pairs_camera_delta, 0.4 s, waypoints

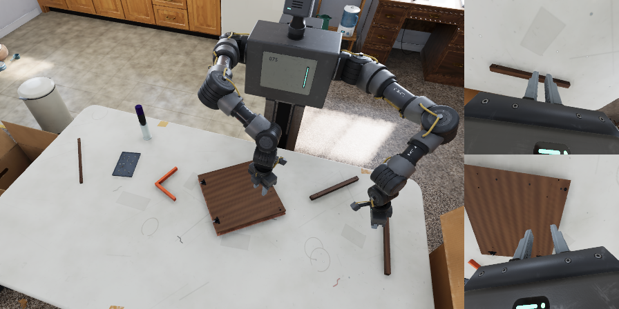R 113 137 1209, -1 65 76, 64 59 -49, 36. L 555 269 1175, 20 67 71, 26 -74 63, 14. Base. Camera 1166, 1 -65 -76

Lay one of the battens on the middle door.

R: position x=+0 y=+0 z=+0 | L: position x=+17 y=+23 z=-2 rotation rx=-2.6 ry=-17.3 rz=-13.9 grip=+18 | base forward=+0 left=+0 turn_left=+0.0
